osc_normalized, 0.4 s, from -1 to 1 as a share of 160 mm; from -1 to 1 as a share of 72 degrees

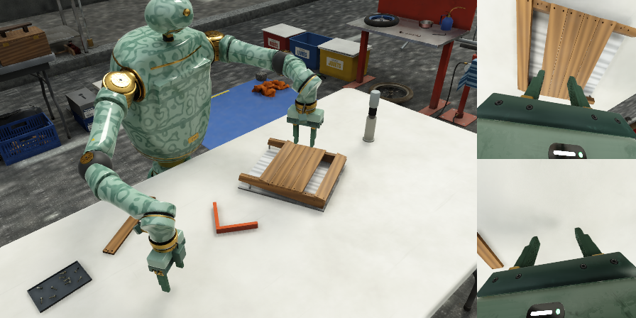R 554 -525 62, 0 1 -100, -30 95 1, 70. L 607 80 169, 0 -1 -100, -99 -16 0, 46. Base. Camera 1138 -938 893, -52 64 -57, 80 59 -6

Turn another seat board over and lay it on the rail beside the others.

[0.000, 0.000, 0.000, 0.000, 0.000, 0.000, -0.26, 0.000, 0.000, 0.000, 0.000, 0.000, 0.000, 0.17, -0.138, -0.496, -0.002]
